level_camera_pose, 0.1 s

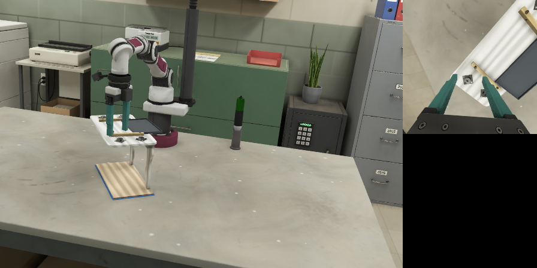R -221 444 1298, -1 100 0, 50 0 87, 60. Camera 669, 3 32 95, 100 -9 0
R445611575499600500550500587060

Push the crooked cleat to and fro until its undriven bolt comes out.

R447611579499600501573500568060
